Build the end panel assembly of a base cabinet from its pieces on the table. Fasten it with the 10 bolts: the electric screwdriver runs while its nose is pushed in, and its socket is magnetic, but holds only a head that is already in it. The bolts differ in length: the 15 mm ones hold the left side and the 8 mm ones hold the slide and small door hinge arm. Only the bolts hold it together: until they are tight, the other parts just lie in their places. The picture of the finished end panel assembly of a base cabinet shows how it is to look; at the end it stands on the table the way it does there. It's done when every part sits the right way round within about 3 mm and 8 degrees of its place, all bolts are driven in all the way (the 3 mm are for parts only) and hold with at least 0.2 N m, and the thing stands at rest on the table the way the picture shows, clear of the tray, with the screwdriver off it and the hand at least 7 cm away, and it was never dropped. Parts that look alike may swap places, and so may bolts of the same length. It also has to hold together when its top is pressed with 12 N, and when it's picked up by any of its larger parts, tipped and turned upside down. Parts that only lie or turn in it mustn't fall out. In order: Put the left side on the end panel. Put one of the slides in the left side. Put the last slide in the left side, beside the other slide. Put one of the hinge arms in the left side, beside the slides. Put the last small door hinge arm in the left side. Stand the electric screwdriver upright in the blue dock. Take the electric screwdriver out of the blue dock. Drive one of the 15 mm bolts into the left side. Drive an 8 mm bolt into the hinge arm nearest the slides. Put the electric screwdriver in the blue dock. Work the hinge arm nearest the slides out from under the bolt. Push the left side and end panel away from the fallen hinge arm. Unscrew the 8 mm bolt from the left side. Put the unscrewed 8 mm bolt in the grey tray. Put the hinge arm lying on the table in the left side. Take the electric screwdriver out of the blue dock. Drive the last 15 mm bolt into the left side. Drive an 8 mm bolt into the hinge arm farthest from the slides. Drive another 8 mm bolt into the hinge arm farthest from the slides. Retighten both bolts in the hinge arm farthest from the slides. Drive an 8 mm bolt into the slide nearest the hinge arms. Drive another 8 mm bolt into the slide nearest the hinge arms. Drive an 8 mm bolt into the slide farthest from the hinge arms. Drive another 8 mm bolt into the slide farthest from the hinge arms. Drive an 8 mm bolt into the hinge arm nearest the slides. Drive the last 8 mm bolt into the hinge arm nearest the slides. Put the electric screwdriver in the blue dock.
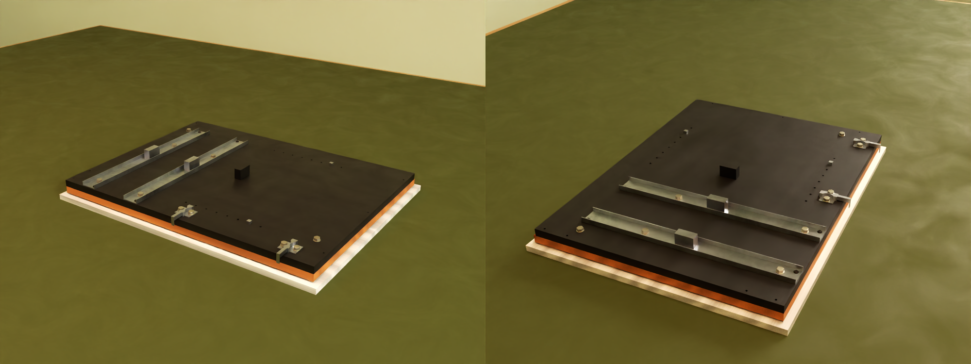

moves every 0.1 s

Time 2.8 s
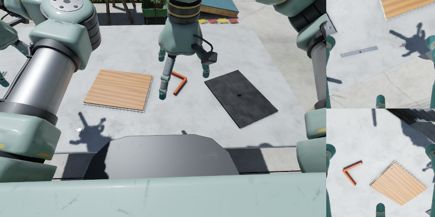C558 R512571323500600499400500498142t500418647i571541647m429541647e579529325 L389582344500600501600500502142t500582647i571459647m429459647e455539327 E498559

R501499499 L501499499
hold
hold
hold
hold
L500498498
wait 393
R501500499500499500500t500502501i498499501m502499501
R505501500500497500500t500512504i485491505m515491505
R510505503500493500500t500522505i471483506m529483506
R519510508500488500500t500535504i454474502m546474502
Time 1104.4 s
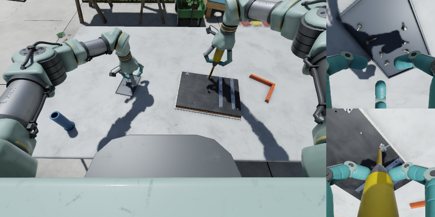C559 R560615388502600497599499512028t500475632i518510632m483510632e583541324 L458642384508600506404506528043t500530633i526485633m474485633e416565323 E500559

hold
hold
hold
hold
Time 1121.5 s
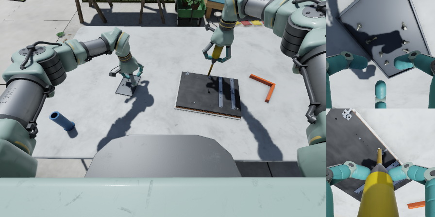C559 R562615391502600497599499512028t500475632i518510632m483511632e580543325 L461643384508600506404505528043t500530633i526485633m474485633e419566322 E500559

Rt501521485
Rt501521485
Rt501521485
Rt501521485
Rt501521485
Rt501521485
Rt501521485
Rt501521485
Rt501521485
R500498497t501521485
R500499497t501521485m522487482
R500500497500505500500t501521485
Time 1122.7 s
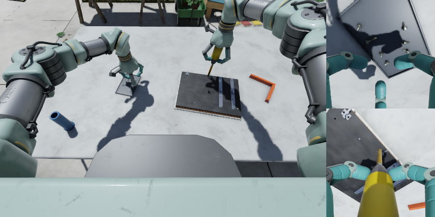C559 R562616391502600497599499512028t500475632i518510632m483510632e580544325 L461643384508600506404506528043t500530633i526485633m474485633e419566322 E500559

R499500497500510500500t501521485
R499500497500519500500
R500500497500526500500
R500500497500532500500
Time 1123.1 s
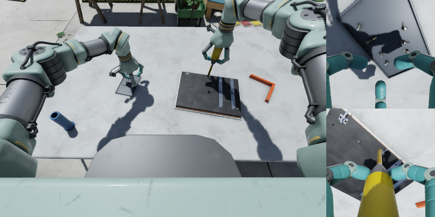C559 R559615392501600497600499497028t500475632i518510632m483510632e577543326 L458642384508600506404505529043t500530633i526485633m474485633e416565323 E500559

R500500497500534500500
R500499497500535500500t501521486i475483476
R500499497500536500500i474483475
R500499497500536500500t501521486
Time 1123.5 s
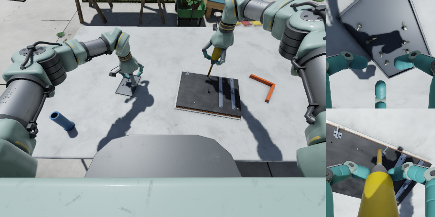C559 R559616391500600496592499462028t500475632i518510632m483510632e577543325 L458642384508600506404506529043t500530633i526485633m474485633e416565323 E500559

R499499497501536500500
R499499497501536500500
R499499497500536500500t501521485
R499499498500535500500t501521485
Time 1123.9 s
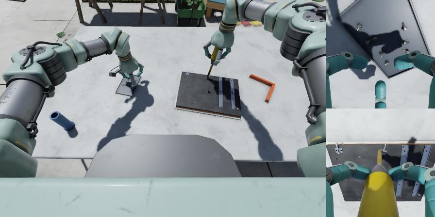C559 R559616391499600497572499430028t500475632i518510632m482510632e578544325 L458642384508600506404506528043t500530633i526485633m474485633e416565323 E500559

R499499498500535500500
R499499498500531500500
R499499498500525500500
R500499498500517500500
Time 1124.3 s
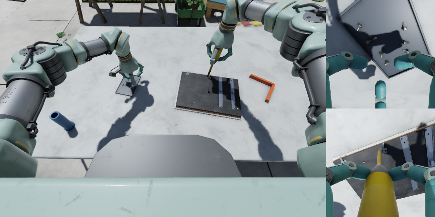C559 R559616392498600497545498411028t500475632i518510632m482511632e579544325 L458642384508600506404506528043t500530633i526485633m474485633e416565323 E500559

Rt501521486i475482476
hold
Ri475482475
hold
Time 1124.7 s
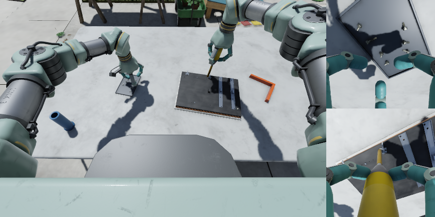C559 R559616392498600497537498407028t500475632i518510632m483511632e579544325 L458642384508600506404506528043t500530633i526485633m474485633e416565323 E500559

hold
hold
hold
hold
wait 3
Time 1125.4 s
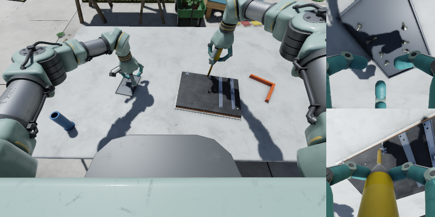C559 R559616392498600497537498407028t500475632i518510632m483511632e579544325 L458642384508600506404506528043t500530633i526485633m474485633e416565323 E500559

hold
hold
hold
hold
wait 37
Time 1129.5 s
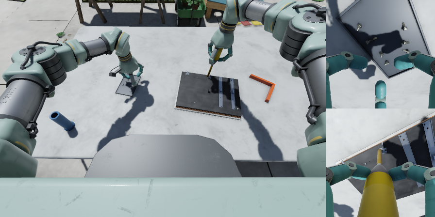C559 R559616392498600497537498407028t500475632i518510632m482511632e579544325 L458642384508600506404506528043t500530633i526485633m474485633e416565323 E500559

hold
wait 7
R500499498501495500500
R500499498501487500500
R500499498501474500500
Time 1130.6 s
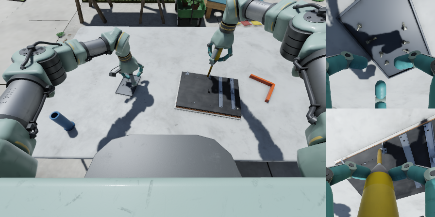C559 R559616392498600497543498410028t500475632i518510632m482510632e579544325 L458642384508600506404506528043t500530633i526485633m474485633e416565323 E500559

R500499498501461500500
R500499498501449500500
R500499499501442500500
R501499499501447500500
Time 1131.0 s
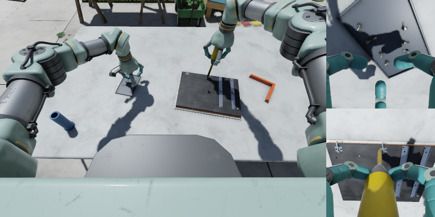C559 R559616392499600497577499436028t500475632i518510632m482510632e578544325 L458642384508600506404506528043t500530633i526485633m474485633e416565323 E500559

R501500499500459500500i475483476
R501500498500482500500
R500500498500505500500i474482475
R500500497500523500500
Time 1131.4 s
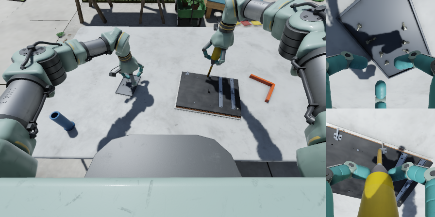C559 R559616392500600497591499460028t500475632i518510632m482510632e577543326 L458642384508600506404506528043t500530633i526485633m474485633e416565323 E500559

R500500497500533500500
R500500497500538500500i475482475
R499500496500540500500
R499500496500541500500
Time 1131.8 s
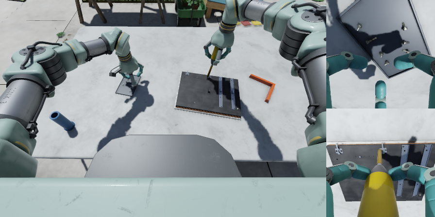C559 R559616392499600497574499433028t500475632i518510632m482510632e578544325 L458642384508600506404506528043t500530633i526485633m474485633e416565323 E500559

R499500497500541499500
R499500497500541500500
R499500497500542500500
R499500497500542500500
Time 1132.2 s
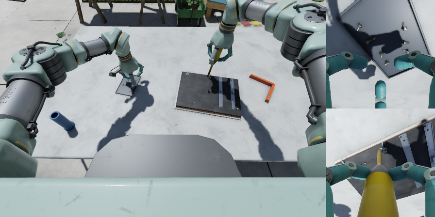C559 R559616391498600497535498407028t500475632i518510632m483511632e579544325 L458642384508600506404506528043t500530633i526485633m474485633e416565323 E500559

R499500497500541500500i475483476
R499500498500537500500
R499500498500531500500
R500500498500522500500
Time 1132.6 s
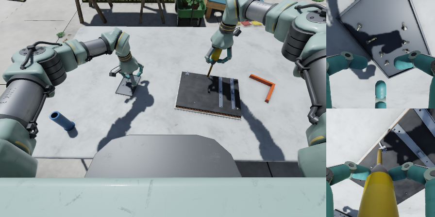C559 R559616391497600498503498400028t500475632i518510632m483511632e580544325 L458642384508600506404506528043t500530633i526485633m474485633e416565323 E500559

hold
R500500498501507500500
hold
hold
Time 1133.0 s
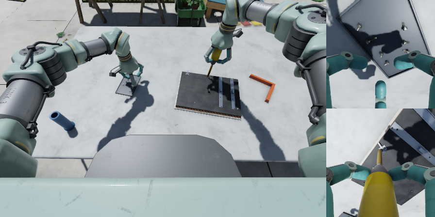C559 R559616391497600498492498400028t500475632i518510632m483511632e580544325 L458642384508600506404506528043t500530633i526485633m474485633e416565323 E500559

hold
R500500498500501500500
hold
hold
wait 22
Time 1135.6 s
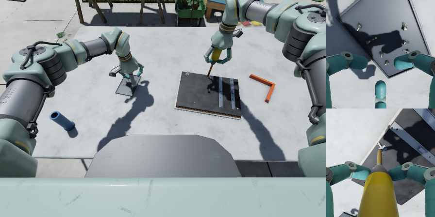C559 R559616391497600498492498400028t500475632i518510632m483511632e580544325 L458642384508600506404506528043t500530633i526485633m474485633e416565323 E500559

hold
hold
hold
hold
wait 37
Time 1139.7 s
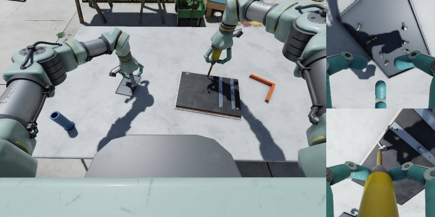C559 R559616391497600498492498400028t500475632i518510632m483511632e580544325 L458642384508600506404506528043t500530633i526485633m474485633e416565323 E500559

hold
hold
hold
hold
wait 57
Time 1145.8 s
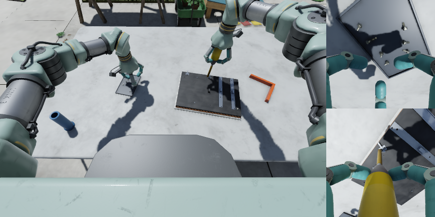C559 R559616391497600498492498400028t500475632i518510632m483511632e580544325 L458642384508600506404506528043t500530633i526485633m474485633e416565323 E500559

hold
hold
hold
hold
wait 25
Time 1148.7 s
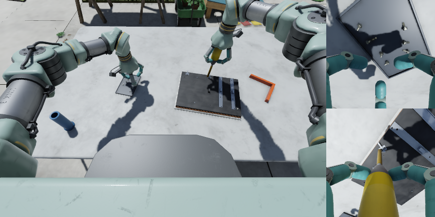C559 R559616391497600498492498400028t500475632i518510632m483511632e580544325 L458642384508600506404506528043t500530633i526485633m474485633e416565323 E500559

hold
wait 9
R500502498
R499504498
R499503498
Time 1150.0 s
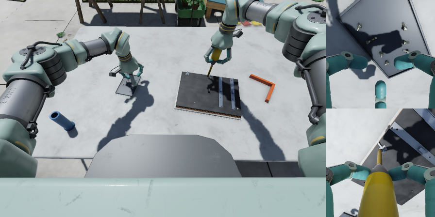C559 R559616391497600498492498400028t500475632i518510632m483511632e580544325 L458642384508600506404506528043t500530633i526485633m474485633e416565323 E500559

R500499498t501521486
R500489498t501520486i474484477
R501476498t501521486
R500470498t501521486
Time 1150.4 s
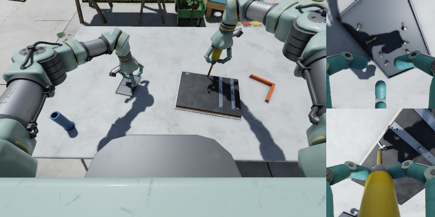C559 R559615391497600498492498400028t500475632i520509632m485512632e580544325 L458642385508600506404506528043t500530633i526485633m474485633e416565323 E500559

R500468498i472485474m519485482
R499477496t501521486i472484474
Ri472484473
Ri472483473
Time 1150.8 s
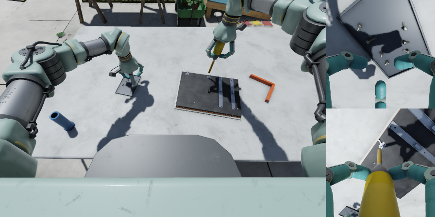C559 R558608391497600499491498400028t500475632i519510632m484511632e581539324 L458642384508600506404505528043t500530633i526485633m474485633e415565323 E500559

hold
hold
Ri472484474
hold
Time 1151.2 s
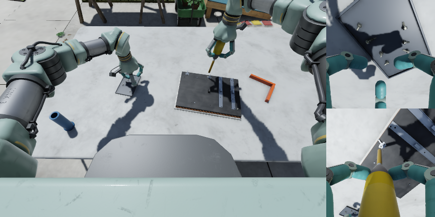C559 R562609391497600498491498400028t500475632i519510632m483511632e584540323 L461643384508600506404506528043t500530633i526485633m474485633e419566322 E500559

hold
Rt501521486i472483473
Rt501521486m521486482
hold
Ri473483474
hold
hold
Ri472483473
hold
hold
Ri473483474
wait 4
Rm521485482
hold
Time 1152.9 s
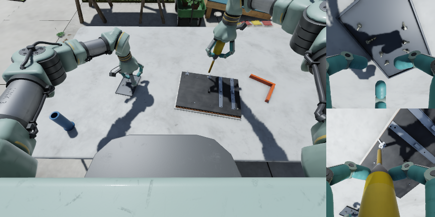C559 R562609391497600498491498400028t500475632i518510632m483511632e584540324 L461643384508600506404505528043t500530633i526485633m474485633e419566322 E500559

hold
Ri472483473
hold
Rt501521485
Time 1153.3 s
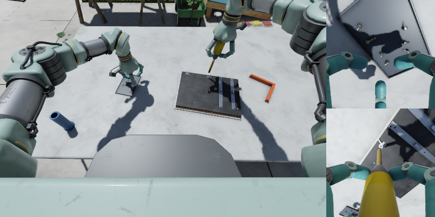C559 R562609391497600498491498400028t500475632i518510632m483510632e584540324 L461643384508600506404505528043t500530633i526485633m474485633e419566322 E500559

hold
Ri473483474
Rt501521486
Rt501521486
Rt501521486
hold
hold
hold
Rt501521485i473483473m522486482
hold
Rt501521486
Rt501521486i473484474
Rt501521486
hold
Rt501521486
Rt501521486
Rt501521486
Rt501521486
Rt501521486
Rt501521486
Rt501521486
hold
hold
hold
hold
hold
hold
hold
hold
Ri473483473
hold
hold
Ri473483474
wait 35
Rt501521485
Rt501521485
hold
Rt501521486
Rt501521486
Rt501521486
Rt501521485
Rt501521485
hold
Rt501521486
Rt501521486
Rt501521486
Rt501521485
Rt501521485
hold
Rt501521486
Rt501521486
hold
hold
Rt501521485
Rt501521485
hold
hold
hold
hold
hold
hold
hold
hold
hold
hold
hold
hold
hold
hold
hold
hold
hold
hold
hold
hold
hold
hold
hold
hold
hold
hold
hold
hold
hold
hold
hold
hold
hold
hold
Ri473483473
hold
Rt501521486
Rt501521486i473483474
Rt501521486
Rt501521486
hold
Ri473483473
hold
hold
Rt501521486i473483474
Rt501521486
Rt501521486
Ri473483473
hold
hold
Rt501521486i473483474
Rt501521486
hold
Ri473483473
hold
hold
Rt501521486i473483474
Rt501521486
hold
Ri473483473
hold
hold
Rt501521486i473483474
Rt501521486
hold
Ri473483473
hold
hold
Rt501521486i473483474
Rt501521486
hold
Ri473483473
hold
hold
hold
Ri473483474
hold
hold
Ri473483473
hold
hold
hold
hold
hold
hold
hold
hold
hold
hold
L498498498500501500500
L494497497500502500500
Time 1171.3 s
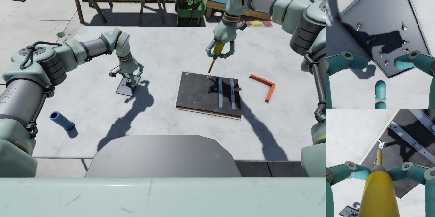C559 R562609391497600498491498400028t500475632i518510632m483510632e584540324 L461643384508600506404506529043t500530633i526485633m474485633e419566322 E500559

L487494496500504499500
L480492494500506499500
L470489493500510498500
L461486492501513497500
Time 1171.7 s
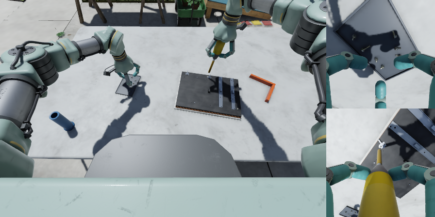C559 R562609391497600498491498400028t500475632i518510632m483510632e584540324 L456641383509599506406506534043t500530633i526485633m474485633e414565321 E500559

L452484491501516497500
L444483491501518496500
Rt501521485 L440482489500520496500
Rt501521485 L437481488501521496500
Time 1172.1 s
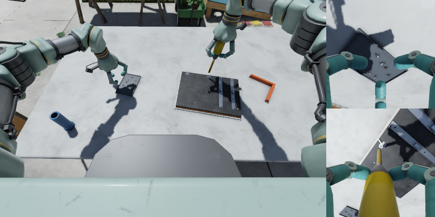C559 R558608391497600498491498400028t500475632i518510632m483510632e581539324 L438636381513599504414509550043t500530633i526485633m474485633e399561316 E500559

L436480487501521496500
Rt501521486i473483474 L435481486502521496500
Rt501521486 L435481486502521496500
L436481487502521496500
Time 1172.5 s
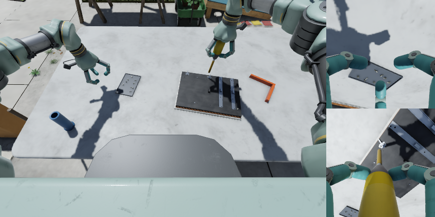C559 R559608391497600499491498400028t500475632i518510632m483510632e581539324 L416630377519598502429512570043t500530633i526485633m474485633e387557309 E500559

L439481488502520496500
Ri473483473 L443482489502519496500
L449484490502517496500
L457486491502514497500
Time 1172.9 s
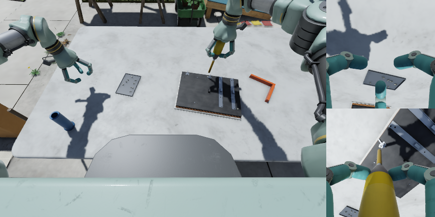C559 R559608391497600499491498400028t500475632i518510632m483510632e581539324 L401625374523597500443513581043t500530633i526485633m474485633e381554304 E500559

L467489493502511497500
L476491494501508498500
L485494496501505499500
hold
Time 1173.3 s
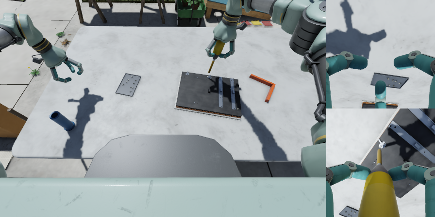C559 R559608391497600498491498400028t500475632i518510632m483510632e581539324 L391623373526597499452513587043t500530633i526485633m474485633e380553303 E500559

hold
hold
Rt501521485
Rt501521485
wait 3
B499497497
B496486487
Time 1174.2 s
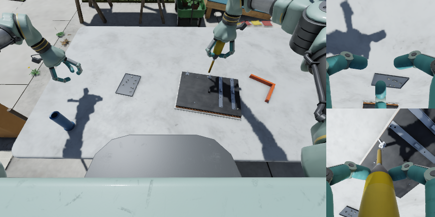C559 R559608391497600498491498400028t500475632i518510632m483510632e582539324 L391623373526597499453513587043t500530633i526485633m474485633e380553303 E500559

L502497498 B492470474
B488457462
B486450456
L506495497 B486450455
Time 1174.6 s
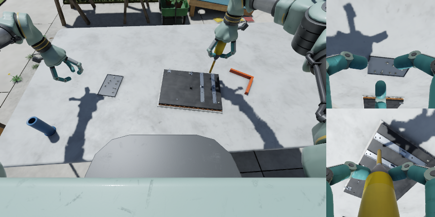C559 R564609389498600498490498401028t500475632i518510632m483510632e591541319 L396625373526596499454514588043t500530633i526485633m474485633e388554304 E500559

Rt501521486i473483474 B488457462
Rt501521486 B492471474
L492503498500500499500 B496486487
B500488488
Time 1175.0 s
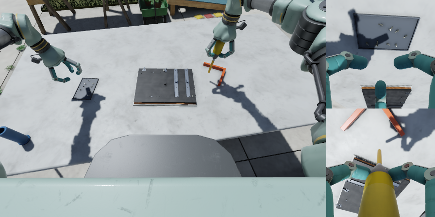C559 R556611391496600499490498401028t500475632i518510632m483510632e576542324 L388625374525597499453513588043t500530633i526485633m474485633e375556305 E500559

B502476478
Ri473483473 B502460464
Rt501521485 B502450456
Rt501521485 B502447454
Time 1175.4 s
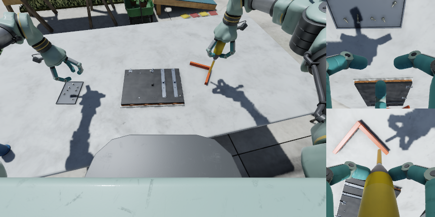C559 R569610388498600498490498401028t500475632i518510632m483510632e592542320 L401625372527596499454514588043t500530633i526485633m474485633e390555302 E500559

B502454460
Rt501521486i473483474 B501469473
Rt501521486 B501486487
B504489489
